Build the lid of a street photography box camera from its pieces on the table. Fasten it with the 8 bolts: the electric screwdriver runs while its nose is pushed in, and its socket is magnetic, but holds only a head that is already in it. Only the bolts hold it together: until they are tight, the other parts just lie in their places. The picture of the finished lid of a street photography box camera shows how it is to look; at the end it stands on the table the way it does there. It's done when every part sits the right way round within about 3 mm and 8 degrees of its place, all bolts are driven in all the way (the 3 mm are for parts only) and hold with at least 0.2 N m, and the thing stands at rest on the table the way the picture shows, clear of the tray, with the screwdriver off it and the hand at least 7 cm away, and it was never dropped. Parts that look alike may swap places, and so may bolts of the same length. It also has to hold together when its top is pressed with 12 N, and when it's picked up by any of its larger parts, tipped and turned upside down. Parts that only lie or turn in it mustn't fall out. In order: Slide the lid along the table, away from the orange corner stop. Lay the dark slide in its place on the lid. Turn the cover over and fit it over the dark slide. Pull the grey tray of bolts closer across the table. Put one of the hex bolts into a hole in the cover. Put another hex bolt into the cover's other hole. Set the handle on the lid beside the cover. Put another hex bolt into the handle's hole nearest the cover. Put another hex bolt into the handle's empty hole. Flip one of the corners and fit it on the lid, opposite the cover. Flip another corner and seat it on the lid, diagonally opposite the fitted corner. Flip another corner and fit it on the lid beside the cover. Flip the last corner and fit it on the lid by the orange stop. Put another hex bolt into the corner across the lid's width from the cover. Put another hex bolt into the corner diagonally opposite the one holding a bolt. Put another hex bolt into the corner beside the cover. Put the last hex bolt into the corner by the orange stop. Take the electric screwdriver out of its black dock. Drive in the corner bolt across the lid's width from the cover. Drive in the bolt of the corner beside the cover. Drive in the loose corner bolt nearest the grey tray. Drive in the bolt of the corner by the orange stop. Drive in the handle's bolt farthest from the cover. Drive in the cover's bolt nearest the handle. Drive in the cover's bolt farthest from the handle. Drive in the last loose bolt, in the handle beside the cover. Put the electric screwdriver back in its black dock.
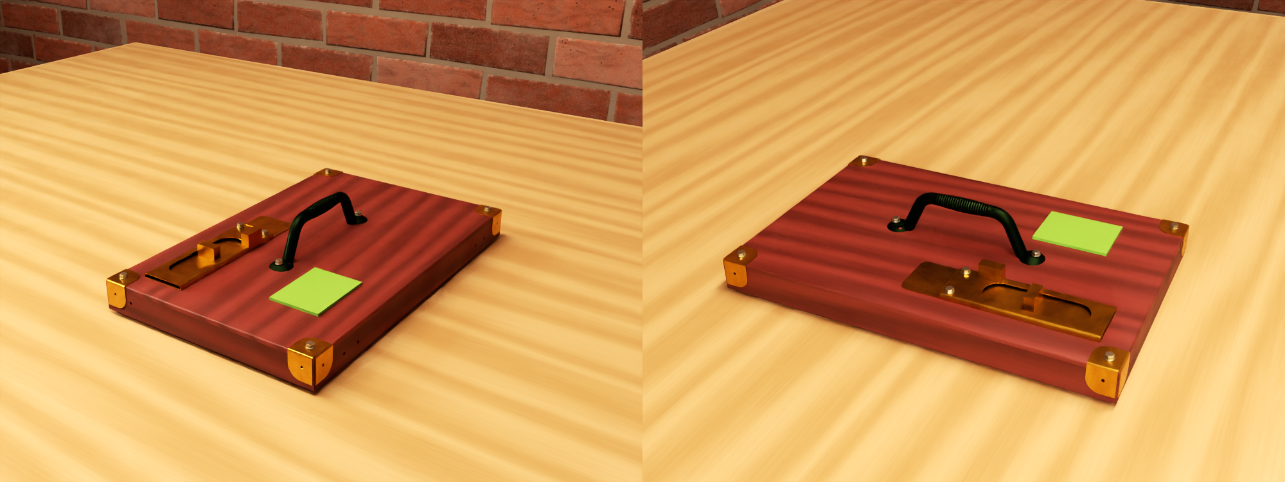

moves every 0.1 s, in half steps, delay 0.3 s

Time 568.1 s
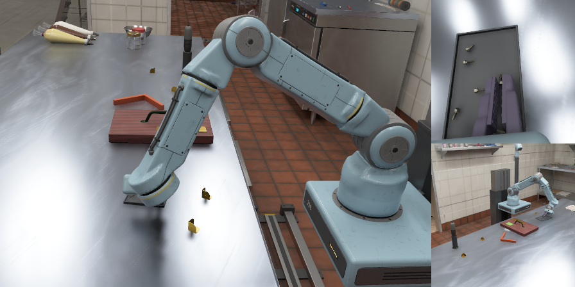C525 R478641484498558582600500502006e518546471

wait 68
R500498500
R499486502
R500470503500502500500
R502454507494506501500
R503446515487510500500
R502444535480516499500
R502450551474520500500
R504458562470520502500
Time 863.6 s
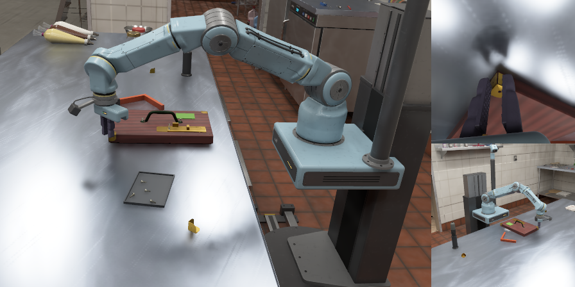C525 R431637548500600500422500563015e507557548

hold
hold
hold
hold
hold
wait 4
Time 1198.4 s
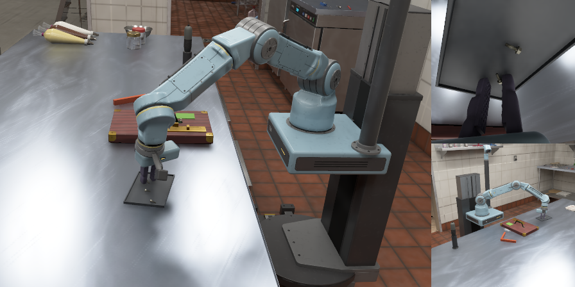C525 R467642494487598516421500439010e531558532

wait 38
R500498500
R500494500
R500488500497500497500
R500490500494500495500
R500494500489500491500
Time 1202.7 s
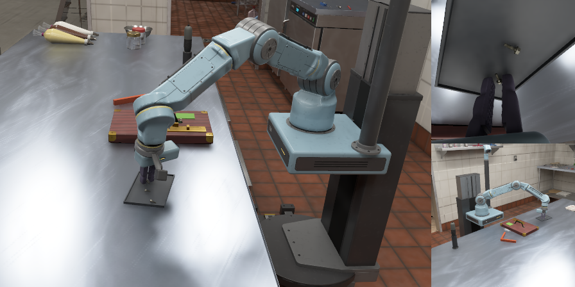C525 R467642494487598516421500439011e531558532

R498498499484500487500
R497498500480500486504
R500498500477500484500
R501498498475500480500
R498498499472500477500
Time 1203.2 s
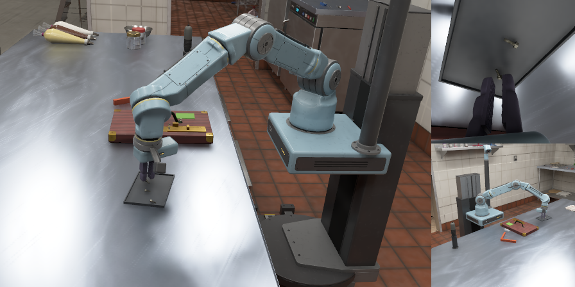C525 R467640493494599508421500439011e528556536

R498498499471500476500
R498498499471500476500
R498500499472500477500
R500498500477500481500
R500496500480500486500
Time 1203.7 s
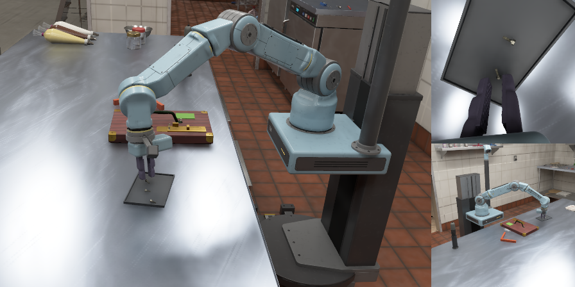C525 R467640493512598484421500439015e518556547

R500498497482500488500
R498502499484500487504
R500502500486500489500
R501498498486500489500
R500498500488500490497
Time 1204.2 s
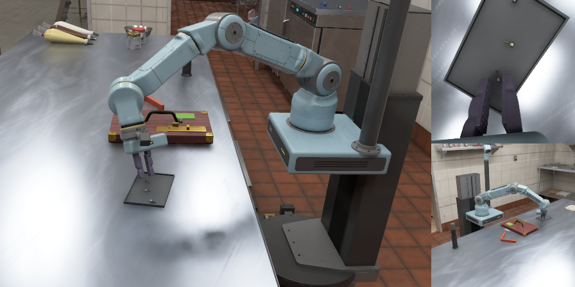C525 R466639493527589463421499439015e511559557

R498500499488500490500
R497498500488500490500
R497498500488500490500
R500498500488500490500
R500500500488500490500
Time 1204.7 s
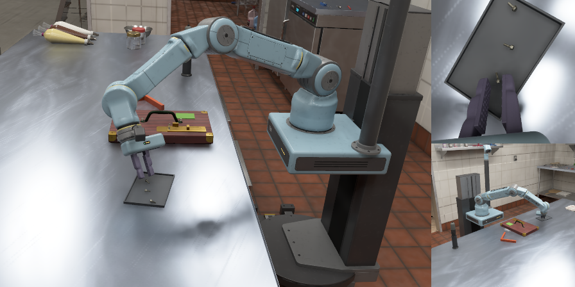C525 R466639493536580453421500439016e506563562

R498498499488500493500
R498498499488500493500
R501500498489500491500
R500502500489500491500
R500500500491500492500
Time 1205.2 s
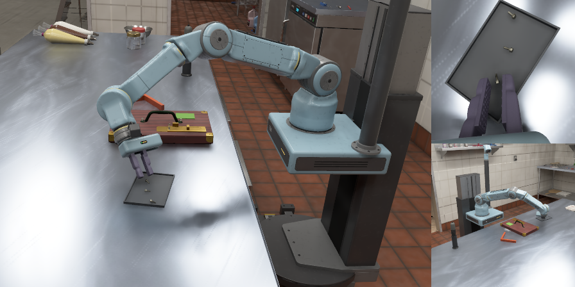C525 R466639492543571444421500439016e503568566

R500500500491500492500
R500498497491500492500
R500500500491500492500
hold
hold
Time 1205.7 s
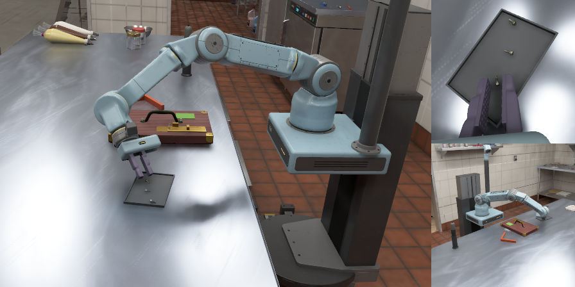C525 R466639492548562438421500439016e500572569

hold
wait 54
R500500500500500500503
R500500500500498500500
R502502501500496500494
R502502501500494500500
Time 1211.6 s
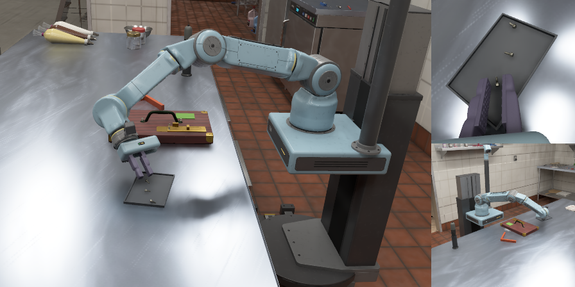C525 R466639492550558435421500439016e500574570

R502502501500494500500
R502502501500494500500
R503502503500494500500
R504502501498494499500
R504502501500494500500
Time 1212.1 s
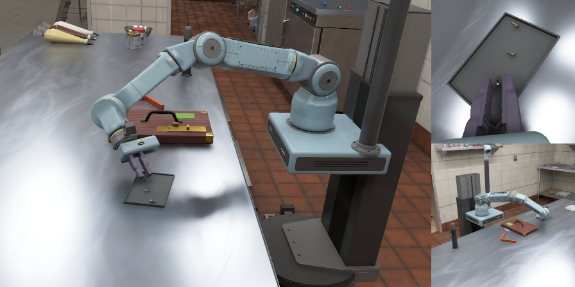C525 R466639492552558437423500436013e499576569

R503504500500494500503
R502502501500496500503
R500506500500498500495
R500508500
R500508500
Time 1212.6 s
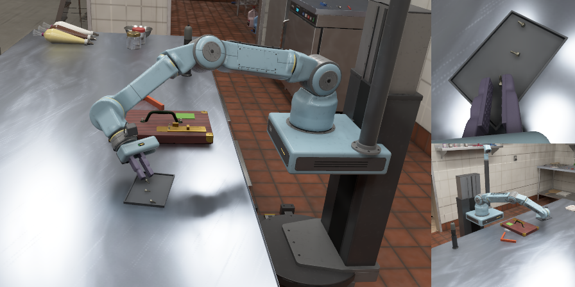C525 R467639493556557440427500432016e499578568

hold
hold
hold
hold
hold
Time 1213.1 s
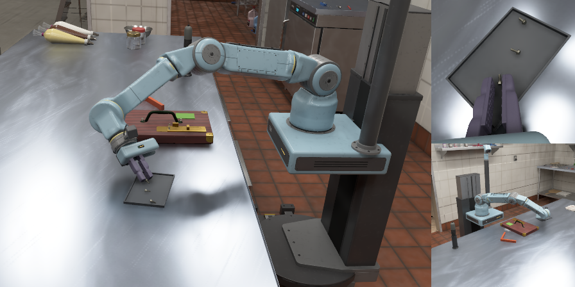C525 R467641493556557440427500431011e499580567

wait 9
R500502500
hold
R502504501
R502504501
R500500500
hold
hold
hold
hold
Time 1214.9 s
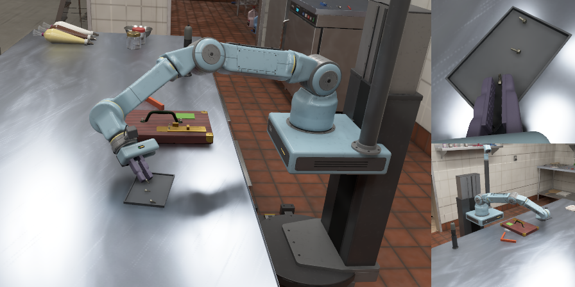C525 R467641493556557440427500431011e499580567

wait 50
R500500500500500500489
hold
hold
hold
hold
hold
hold
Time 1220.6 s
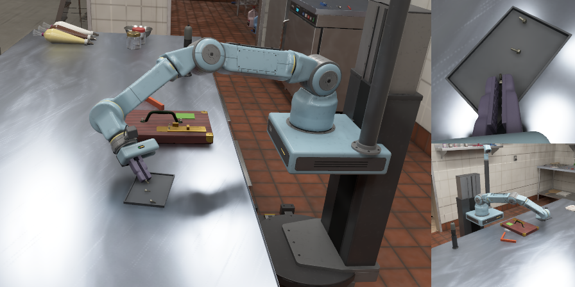C525 R467641493556557440427500431006e499580567

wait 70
R500494500
R500480500
R499468502502502501500
R497466507506508505500
R490468515512514510500
R483474527519520515500
R477478538523524516500
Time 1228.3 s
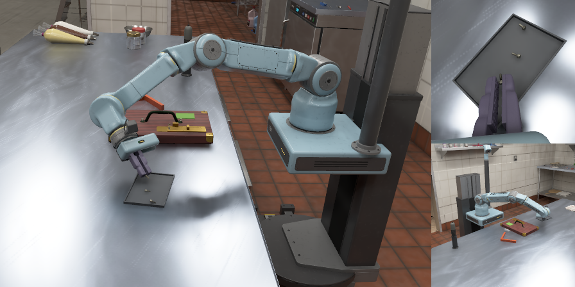C525 R467637493555559440426500432006e500577568

R473480545523524516500
R474482548524524515500
R472486550526526513500
R470488550527526511500
R468490552527524511500
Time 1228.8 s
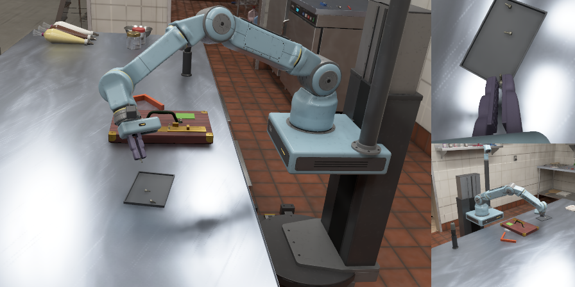C525 R462630503534575444414500449006e505558572

R470492553528524510500
R470492553528524507500
R470492550528524507500
R468492552529526506500
R468494552527526504500
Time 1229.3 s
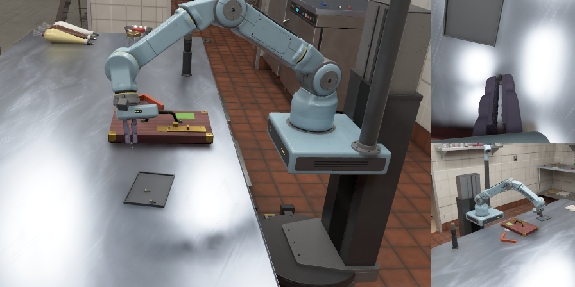C525 R454627517514590459404502471006e511546571

R467494553529526503500
R470494553530526501500
R471498551528526500500
R471502549527524499500
R471504549528524497500
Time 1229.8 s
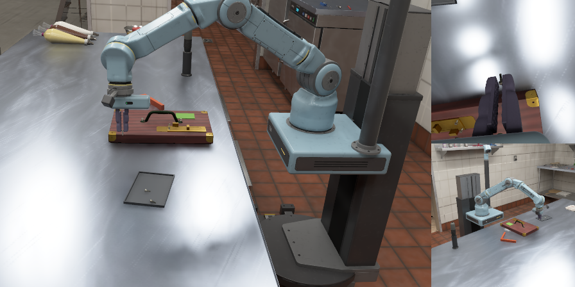C525 R445625532503598483400503495006e515544566

R472506547529524496500
R475508544528524494500
R478510536523522493500
R484512529521520494500
R489518520517516495500
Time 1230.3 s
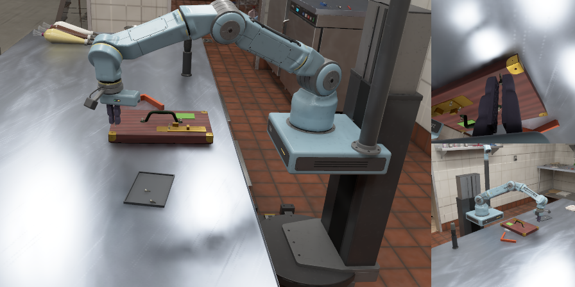C525 R437626545505599509402504520006e511553561

R497526507510510498500
R499528502
R500514500
hold
R500500500
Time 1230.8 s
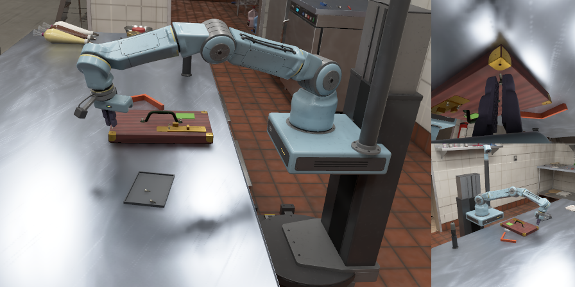C525 R434631550512597522406504534006e506567560

hold
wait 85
R501502498502502504500
R500502497502502507500
R500500497502502510500
R500502497501502508500
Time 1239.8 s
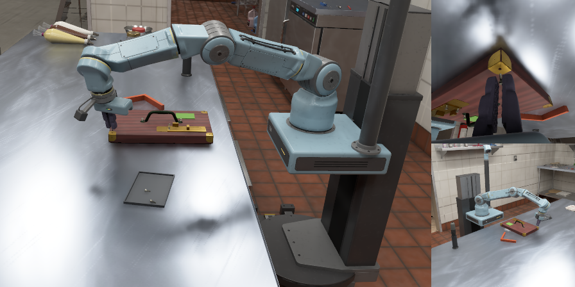C525 R434632550512597522406504534006e506567560

R501502496501500506500
R500504500
R500504500
R500504500
R500504500
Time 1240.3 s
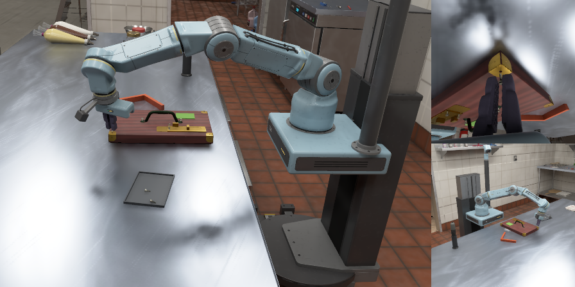C525 R434632550505597523407497536006e508564558

R500504500
R498504499
R500506500
R500504500
R501504498
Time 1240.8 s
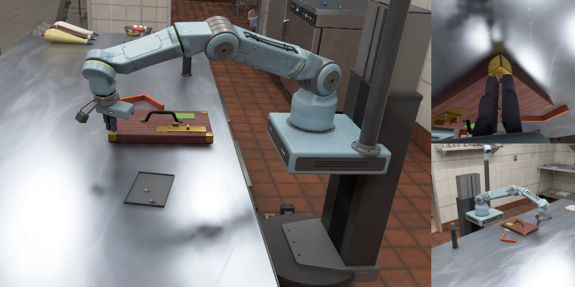C525 R434633550505597523407497535006e508564557

R500504497
R500504497
R500504500
R500500500
hold
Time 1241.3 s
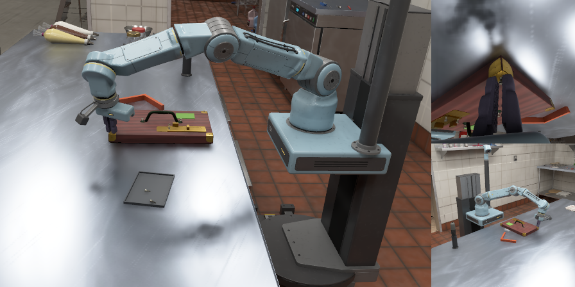C525 R434635549505597523407497535006e508565557

hold
hold
hold
hold
hold
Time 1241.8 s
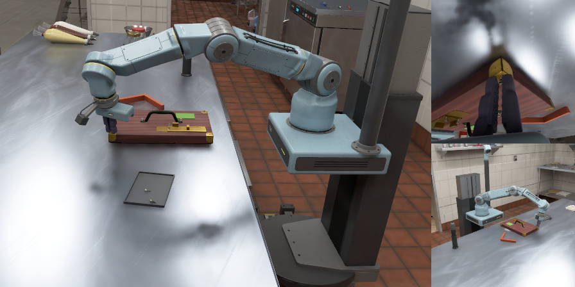C525 R434635549505597523407497535006e508565557

hold
hold
hold
hold
hold
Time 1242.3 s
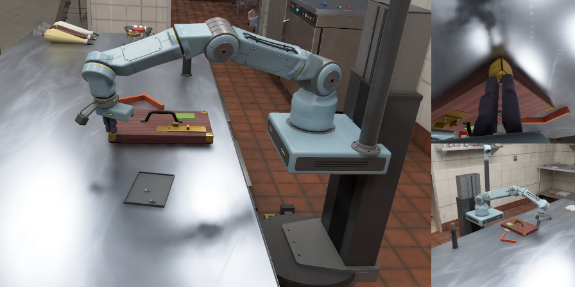C525 R434635549505597523407497535006e508565557

hold
hold
hold
hold
hold
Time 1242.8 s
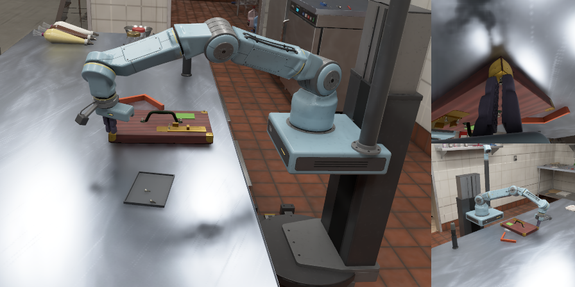C525 R434635549505597523407497535006e508565557

hold
hold
hold
hold
hold
